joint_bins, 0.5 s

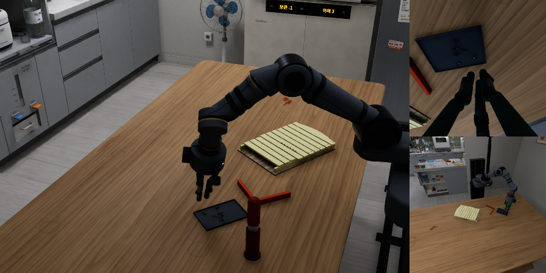R joints -11 -13 49 82 -33 52 34, 674 161 73, 20 -17 -96, 18 97 -13, 14. Torso joints 704. Base. Camera 192 1249 945, 34 -80 -49, -92 -39 -2

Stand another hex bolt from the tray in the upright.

141 118 130 144 143 89 73 28 128 128 128 128
